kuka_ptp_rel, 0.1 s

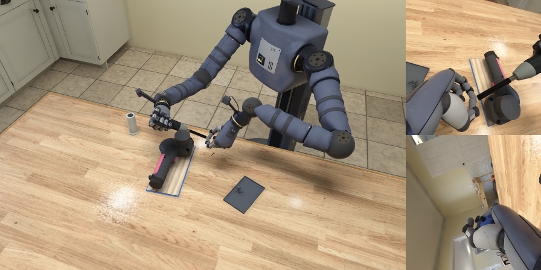R joints 45 0 -28 67 113 -35 66, 673 98 306, 0 72 70, 72 48 -50, 0, tips 37 64 102, 20 37 70, 6 36 70, -9 34 69, -23 33 68. L joints 62 59 -70 129 43 -69 137, 516 142 148, 28 -71 -64, -69 -61 38, 0, tips 17 -42 105, 20 -50 107, 7 -45 63, -11 -43 56, -22 -42 51. Torso joints 625. Base. Camera 992 856 1016, -38 -60 -70, -84 53 0

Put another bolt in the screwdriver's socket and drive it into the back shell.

R: PTP_REL {A1 0.02, A2 -0.04, A3 -0.01, A4 -0.06, A5 -0.01, A6 0.01, A7 -0.02}
L: PTP_REL {A1 -0.15, A2 0.62, A3 0.40, A4 -0.61, A5 1.81, A6 1.75, A7 -0.96}
